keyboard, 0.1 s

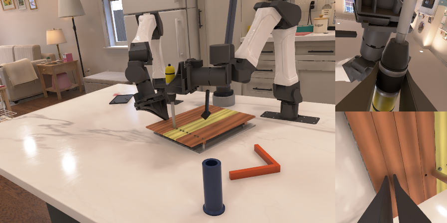R -40 356 982, 24 92 -32, 55 -40 -73, 8. L -14 233 910, -88 -1 47, -47 -2 -88, 31. Camera 411, -3 32 95, 100 10 0

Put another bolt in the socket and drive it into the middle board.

L> x5
